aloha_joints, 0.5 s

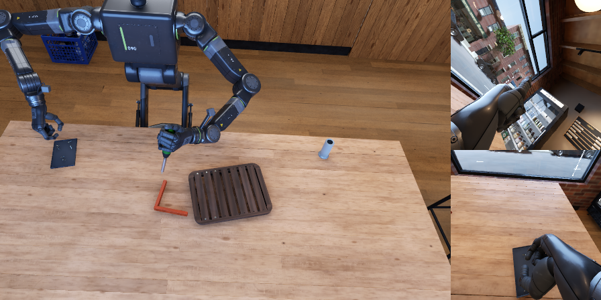R joints 22 85 -38 122 65 -41 71, 397 -309 872, -3 51 -86, 94 -28 -20, 3, tips 18 33 106, 18 60 108, 7 43 74, -10 40 66, -22 40 59. L joints 47 46 -52 90 20 34 131, 538 122 1099, -10 -95 31, -95 -1 -32, 0, tips 65 -95 79, 22 -36 71, 5 -33 68, -11 -28 62, -28 -39 73. Torso joints 282. Base. Camera 1212 330 1881, -61 3 -79, -2 100 6
[0.820, 0.811, -0.916, 1.564, 0.351, 0.601, 2.291, 0.00, 0.065, -0.095, 0.079, 0.022, -0.036, 0.071, 0.005, -0.033, 0.068, -0.011, -0.028, 0.062, -0.028, -0.039, 0.073, 0.378, 1.492, -0.664, 2.135, 1.130, -0.718, 1.242, 0.03, 0.018, 0.033, 0.106, 0.018, 0.060, 0.108, 0.007, 0.043, 0.074, -0.010, 0.040, 0.066, -0.022, 0.040, 0.059, 0.282, 0.000, 0.000, 0.000]

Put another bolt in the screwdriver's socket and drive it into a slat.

[0.757, 0.833, -0.793, 1.449, 0.417, 0.434, 2.183, 0.00, 0.064, -0.095, 0.079, 0.022, -0.039, 0.065, 0.005, -0.036, 0.062, -0.011, -0.031, 0.058, -0.028, -0.039, 0.070, 0.240, 1.446, -0.748, 2.236, 0.395, -1.054, 1.821, 0.03, 0.018, 0.033, 0.107, 0.018, 0.060, 0.108, 0.007, 0.043, 0.075, -0.010, 0.040, 0.065, -0.022, 0.040, 0.059, 0.282, 0.000, 0.000, 0.000]
